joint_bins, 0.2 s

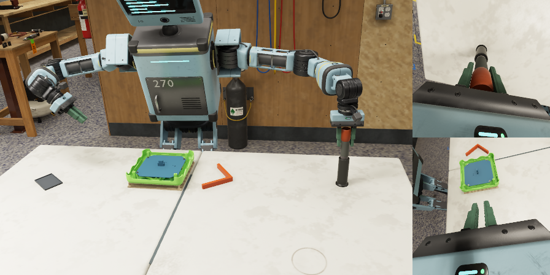R joints 49 82 -26 111 -53 75 -69, 395 -327 262, 1 73 -68, 100 -1 0, 14. L joints 95 79 -76 60 88 -85 -19, 427 705 178, 2 2 -100, 0 -100 -2, 35. Torso joints 447. Base. Camera 1838 442 868, -89 -16 -42, -15 99 -7

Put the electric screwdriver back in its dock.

128 128 128 128 128 128 128 32 128 127 128 125 130 127 126 161 128 128 128 128
